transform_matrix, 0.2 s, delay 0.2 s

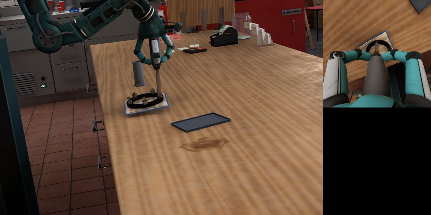R 414 212 911, -1 6 -100, -56 -83 -4, 25, tips 0 -23 136, 17 10 136, -17 10 136. Base. Camera 995 -1219 1194, -36 89 -27, 93 35 -11
matrix: 0.830 -0.558 -0.015 0.414 -0.556 -0.829 0.057 0.212 -0.044 -0.039 -0.998 0.911; gripper: 0.025; thumb: 0.000 -0.023 0.136; index: 0.017 0.010 0.136; middle: -0.017 0.010 0.136
base: 0.000 0.000 0.000

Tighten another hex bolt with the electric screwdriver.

matrix: 0.829 -0.558 -0.027 0.407 -0.555 -0.829 0.070 0.195 -0.062 -0.043 -0.997 0.902; gripper: 0.010; thumb: 0.000 -0.009 0.125; index: -0.005 0.001 0.119; middle: 0.004 0.007 0.123
